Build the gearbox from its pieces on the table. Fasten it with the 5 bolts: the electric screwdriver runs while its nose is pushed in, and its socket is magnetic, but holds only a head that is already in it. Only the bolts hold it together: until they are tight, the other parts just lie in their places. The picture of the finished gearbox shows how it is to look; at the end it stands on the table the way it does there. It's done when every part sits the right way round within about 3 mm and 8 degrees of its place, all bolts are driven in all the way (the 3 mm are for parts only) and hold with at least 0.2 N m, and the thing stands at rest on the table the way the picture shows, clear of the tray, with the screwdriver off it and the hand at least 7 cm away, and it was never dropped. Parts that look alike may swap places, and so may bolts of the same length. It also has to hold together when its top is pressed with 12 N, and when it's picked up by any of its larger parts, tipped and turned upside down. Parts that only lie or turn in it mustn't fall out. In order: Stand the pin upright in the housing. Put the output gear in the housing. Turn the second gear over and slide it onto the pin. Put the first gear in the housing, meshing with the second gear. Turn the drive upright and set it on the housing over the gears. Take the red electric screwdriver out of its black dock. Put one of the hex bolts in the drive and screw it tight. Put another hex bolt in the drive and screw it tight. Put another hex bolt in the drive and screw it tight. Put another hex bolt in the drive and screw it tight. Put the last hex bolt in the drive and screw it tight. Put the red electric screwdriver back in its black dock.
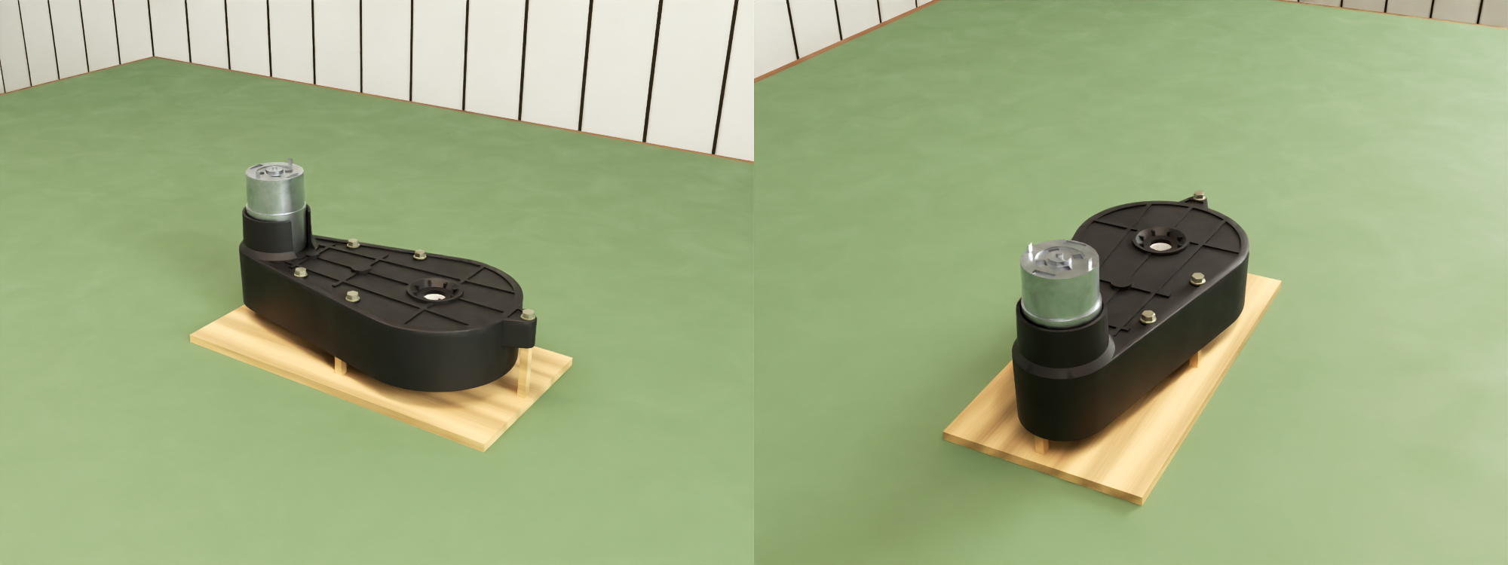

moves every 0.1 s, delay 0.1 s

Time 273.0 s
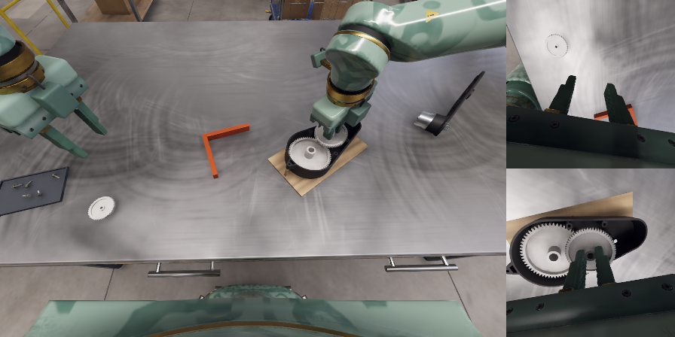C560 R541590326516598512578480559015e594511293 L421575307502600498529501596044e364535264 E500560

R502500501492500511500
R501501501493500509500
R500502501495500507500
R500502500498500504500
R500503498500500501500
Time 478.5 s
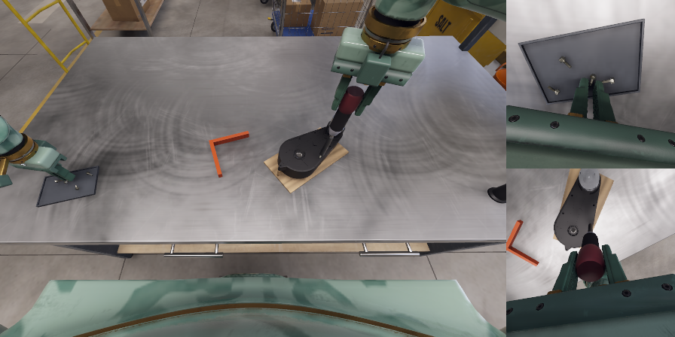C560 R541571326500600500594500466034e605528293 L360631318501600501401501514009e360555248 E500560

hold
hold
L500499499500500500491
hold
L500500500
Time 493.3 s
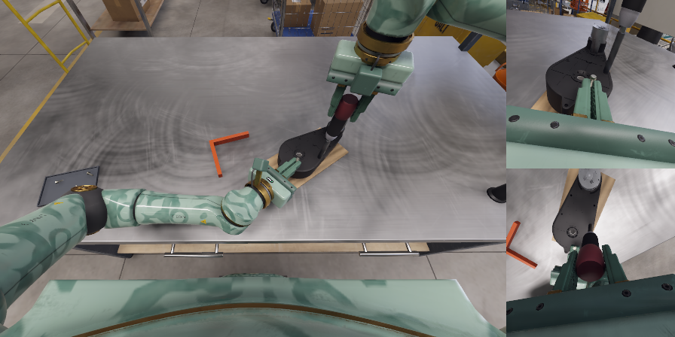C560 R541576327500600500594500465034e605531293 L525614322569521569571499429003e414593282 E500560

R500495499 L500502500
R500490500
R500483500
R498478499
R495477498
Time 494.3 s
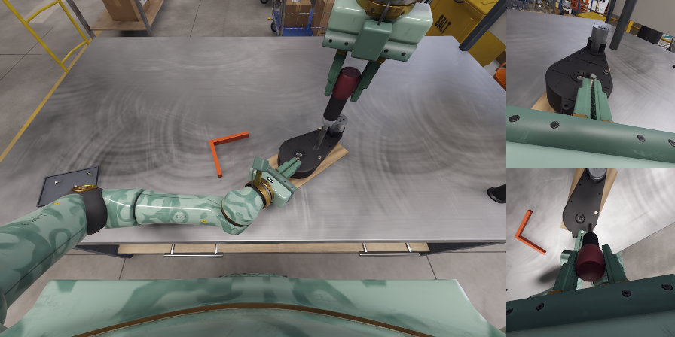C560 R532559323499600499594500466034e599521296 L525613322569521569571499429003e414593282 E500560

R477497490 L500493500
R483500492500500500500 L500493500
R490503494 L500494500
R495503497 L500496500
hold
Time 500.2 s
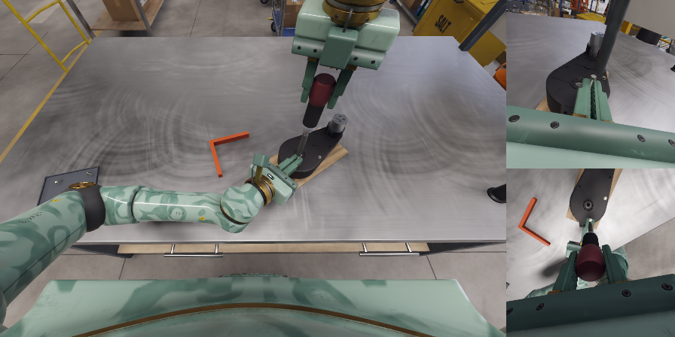C560 R522560319499600499594500465034e591521301 L525610322569521569571499429003e414592283 E500560

R504504504
R503505504
R501504502
R500503500
R500502499 L500499499
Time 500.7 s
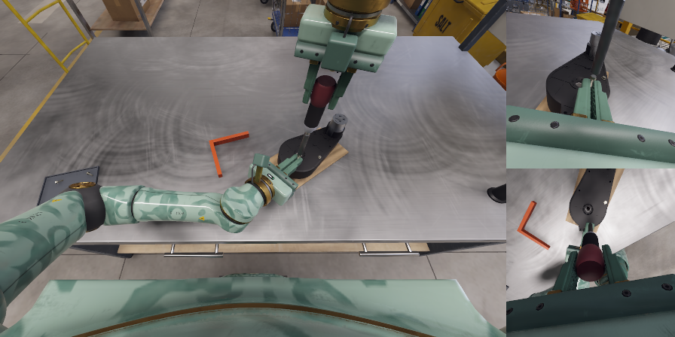C560 R524562321499600499594500465034e592523300 L525610322569521569571499429003e414592283 E500560

R501502499
R500502499
R500502499
R500503499
R500504499 L500498500501500499500
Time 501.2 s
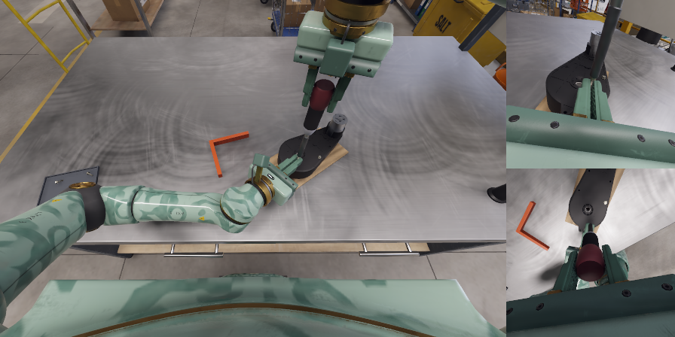C560 R524564321499600499594500466034e592524300 L525610322569521569571499429004e414592283 E500560

R500504500 L500498500502500498500
R499503499 L500497500504500497500
R499503499 L500497500506500495500
R500503499 L500497500507500493500
R500504499 L501497500506500493500
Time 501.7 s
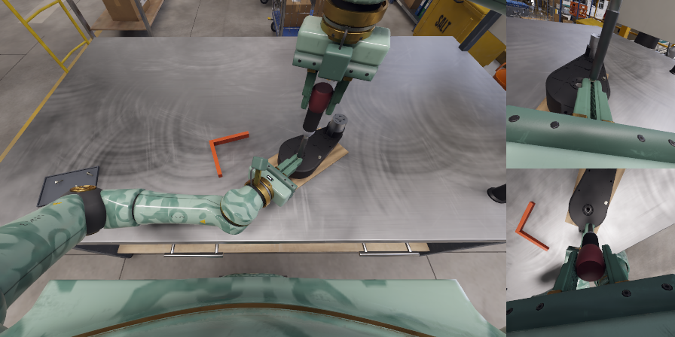C560 R524565321499600499594500466034e592525300 L525610322570515570571499429004e414594281 E500560

L501497499506500494500
R500503498 L500497499505500495500
L500498499504500497500
hold
hold
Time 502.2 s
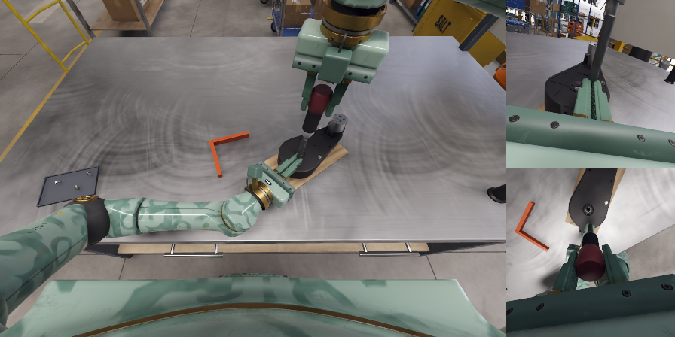C560 R524566321499600500594501466034e593525300 L525610322571503570570499429003e415597277 E500560

R500500499
R501499499
R501499499
R500499499 L500499500500500499500
R500499499
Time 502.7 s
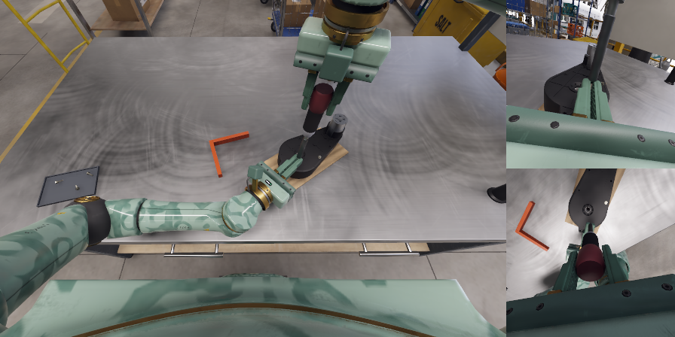C560 R524566321499600499594501466034e593525300 L526609322571502570570500429003e415597277 E500560

hold
hold
hold
hold
hold
hold
hold
hold
hold
L500499499
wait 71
L500499500500500500514
L500499500500500500509
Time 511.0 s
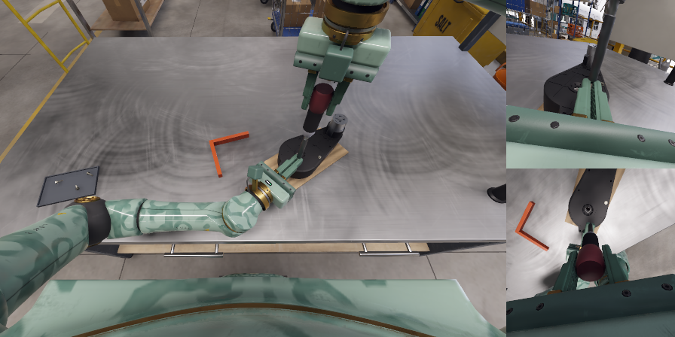C560 R524566321499600499594501465034e593525300 L526609322571502570570499429003e415597277 E500560

hold
L499500499
R500498500 L499500498
R500495500 L496500496
R500491500 L493500493
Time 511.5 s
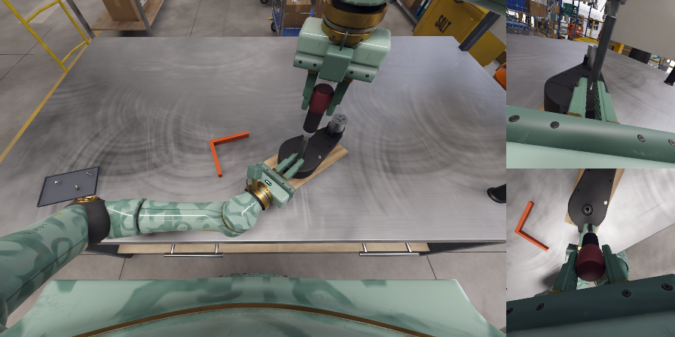C560 R524566321499600499594500465034e593525300 L525609322571502570570499429012e415597277 E500560

R500488501 L488500489
R502487504 L484499487498500500497
R507489510 L479500488495500499506
R512491517 L474501490492500499515
R516496524 L471502494489499499500
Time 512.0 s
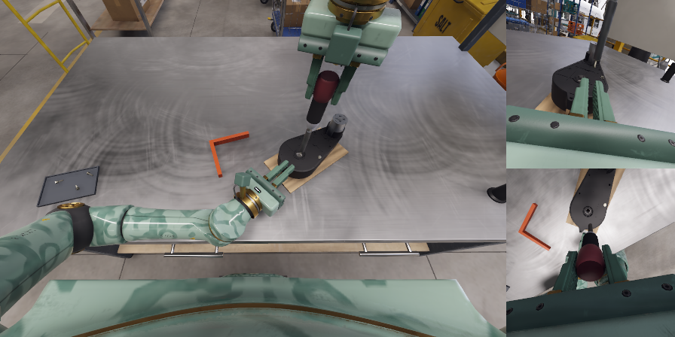C560 R526560324499600499594500466034e593521300 L518610317571504570570496429008e407596273 E500560

R518501530 L468502498487499498497e470486496
R520506534501500499500 L467502500484498498500
R521509535 L466502502483498498500
R519510529 L465502502482497498500
R515511522 L464502501482496499500
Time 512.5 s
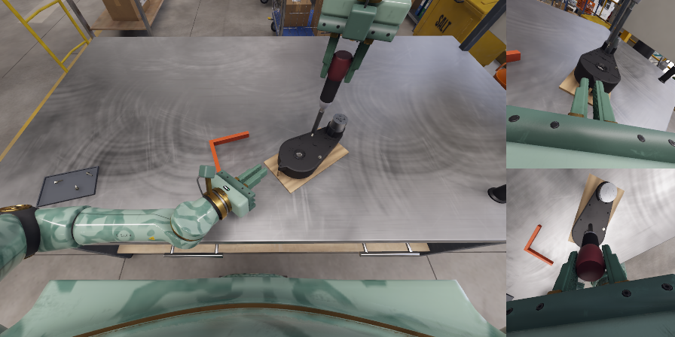C560 R536562340500600499594500466034e594520299 L500611315570521569572475435009e390588270 E500560

R510511516501500500500 L465502501482496499500
R506510510 L466503502483495499500
R503507504 L464503502483494499500
R501504500 L463503501483494499500
R500502499 L463503501483494499500
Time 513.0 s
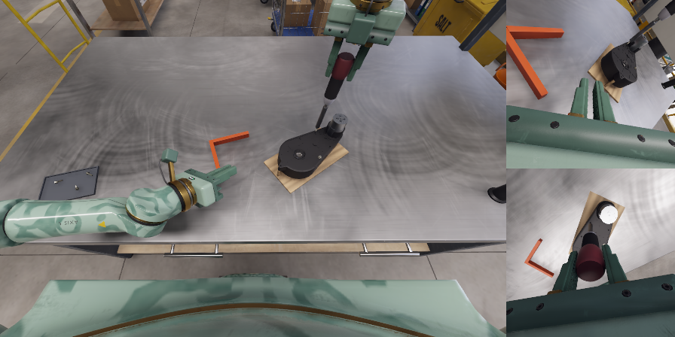C560 R541568348500600500594500466034e594523299 L480612316564542564576454454009e375574266 E500560

L463504502483493500500
L463503503483493500500
L463503503483492500500
L463502502484491501500
L464501501484491501500
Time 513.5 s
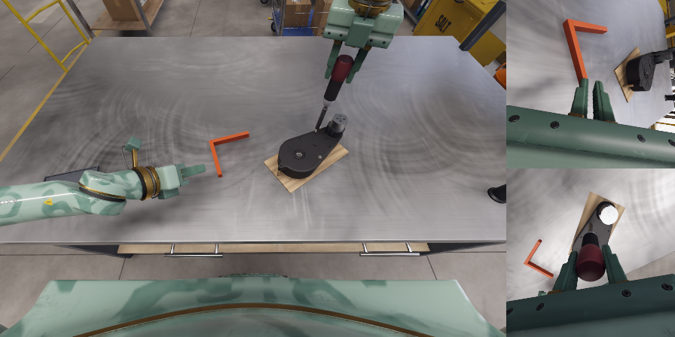C560 R541569348500600500594500466034e594524299 L460614318557561555580442482009e364558260 E500560

L464501501484491501500
L463502501485490502500
L463503501485490502500
L463502501485489502500
L464501501485488503500
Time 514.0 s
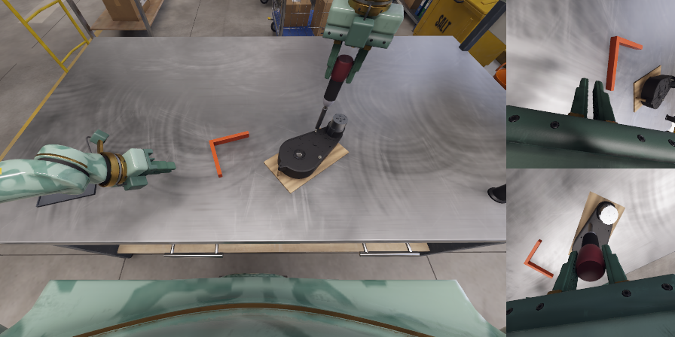C560 R541569348500600500594500466034e594524299 L439615319546577545581443514009e360546253 E500560

L464501500486489503500
L464501500487489503500
L464502499487488503500
L464502500487487504500
L464501500487487505500
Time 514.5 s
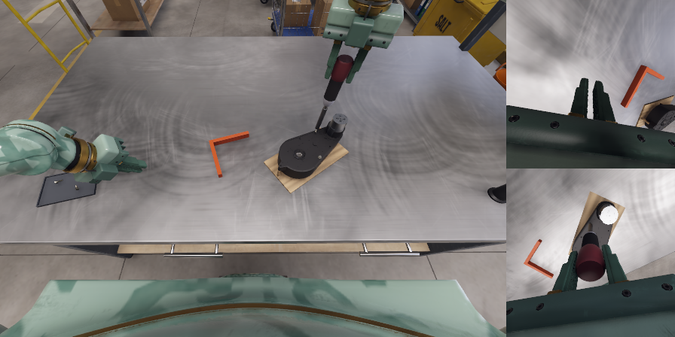C560 R541569348500600500594500466034e594524299 L419616319534589532577455545009e358542247 E500560

L463501500488486505500
L462501500488486505500
L462501501489487506500
L462501501489486507500e501496506
L463501501490486507500
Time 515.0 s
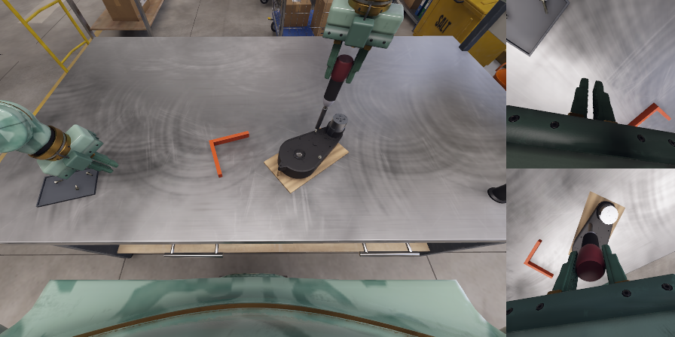C560 R541569348500600500594500466034e594524299 L398617319519597517565474572009e358540247 E500560

L464501501491487507500
L468504501492488507500
L473506501493489506500
L480508500495492505500
R500498499 L486508500497495504500
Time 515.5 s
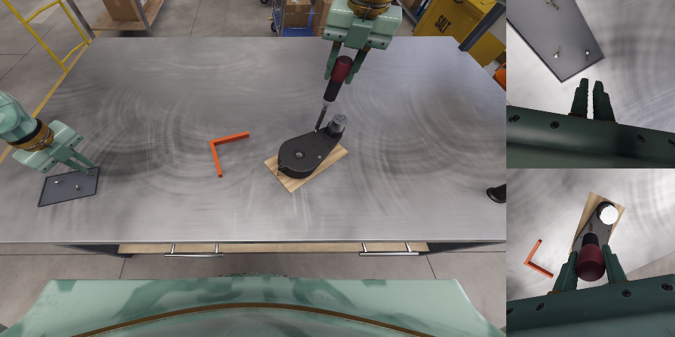C560 R541570348500600500594500465034e594524299 L380620320505600503547495588009e359541252 E500560

L492508500498497502500
L496507499499498501500
L499504499
hold
hold
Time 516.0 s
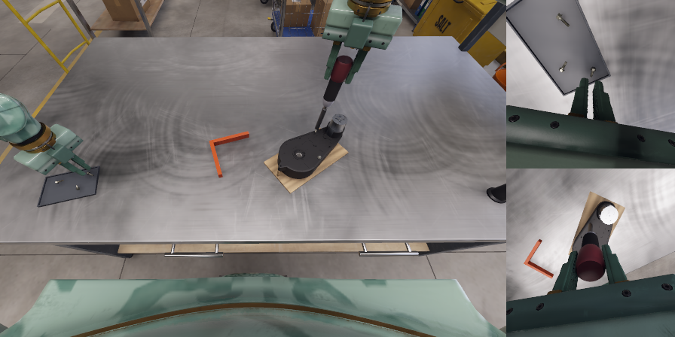C560 R541570348500600500594500465034e594524299 L376624320502600500541500591009e360542254 E500560

hold
hold
hold
hold
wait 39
L500501500500500500505
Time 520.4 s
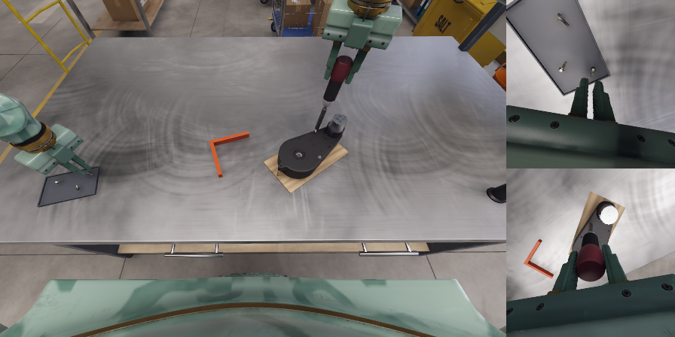C560 R541570348500600500594500466034e594524299 L376624320502600500542500591009e359542254 E500560

L499504500
L497507500500501500500
L496509500
L497510501
L498509501
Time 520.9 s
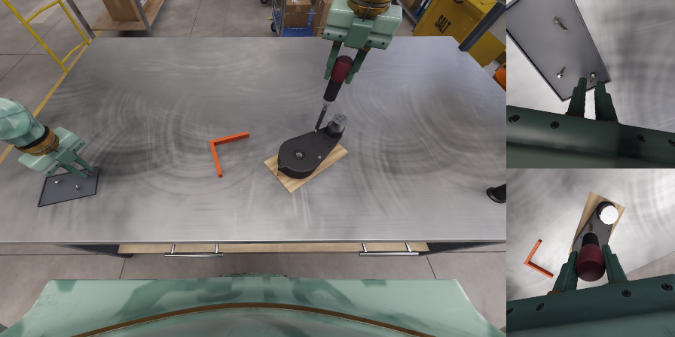C560 R541570348500600500594500466034e594524299 L374627321502600500542500591014e360543255 E500560

L499507500
L499505500
hold
hold
L500500499500501500494
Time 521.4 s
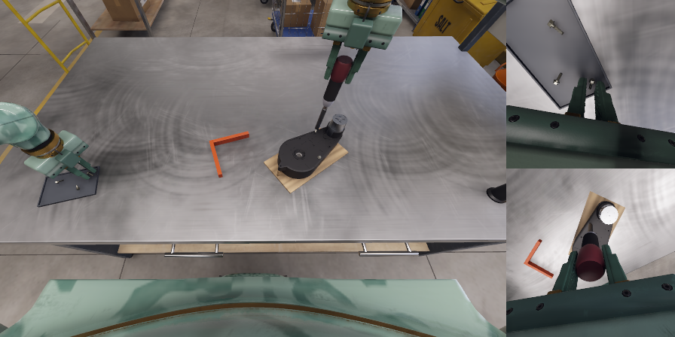C560 R541570348500600500594500466034e594524299 L374631321502600500542500591014e360544256 E500560

hold
hold
L499499500
L497499500
L495500500
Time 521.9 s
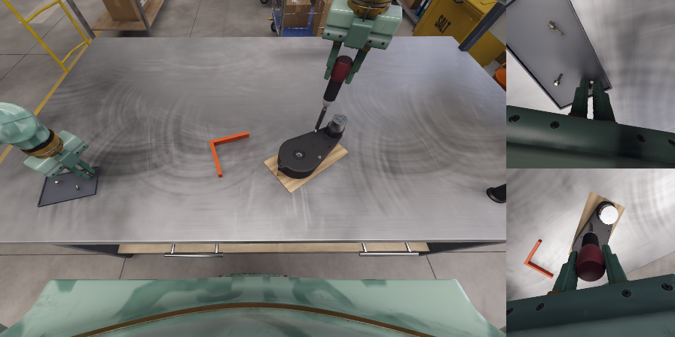C560 R541570348500600500594500466034e594524299 L373631321502600499543500590008e360544256 E500560

L495500499
L495499499
L495499499
hold
L499500500501500500504
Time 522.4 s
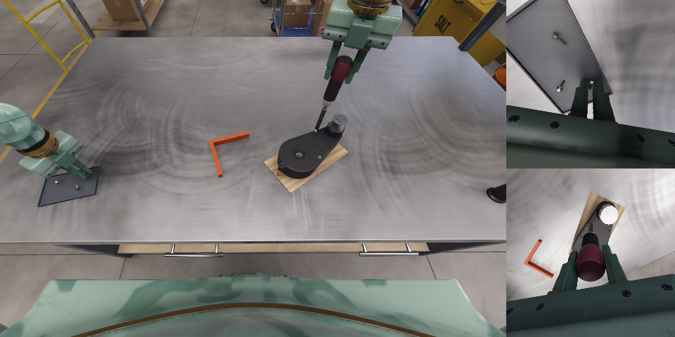C560 R541570348500600500594500466034e594524299 L371631321502600499543500590008e360544256 E500560

L500500500
hold
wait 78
L501499499
R500500499 L502499498500499500500
R500501499 L503499498
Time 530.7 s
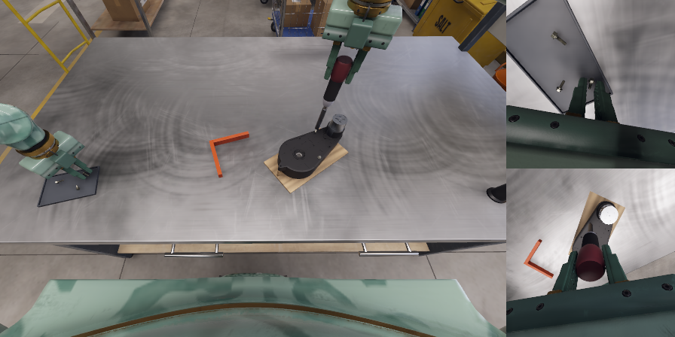C560 R541570348500600500594500465034e594524299 L371631321502600500543499590012e360544256 E500560

R500502499 L503499498500499500500
R501502500 L503499498
R501501500 L503499498500499500497
R500501500 L502500499
L500501499
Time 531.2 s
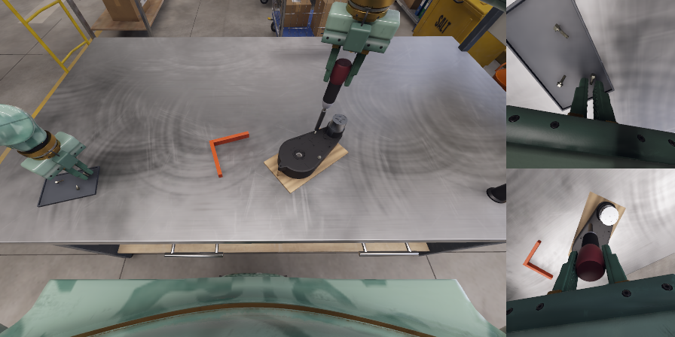C560 R541571349500600500594500466034e594525299 L373631320502600500541499591009e360544255 E500560

L500502499
R500499499 L500502499
hold
L500500500
L500500500500500500491
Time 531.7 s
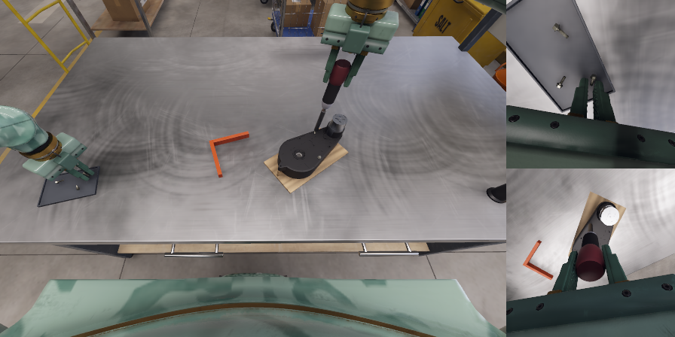C560 R541572349500600500594500466034e594526300 L373632320502600500541499591009e360544255 E500560

hold
hold
hold
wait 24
R500500499
R500503499
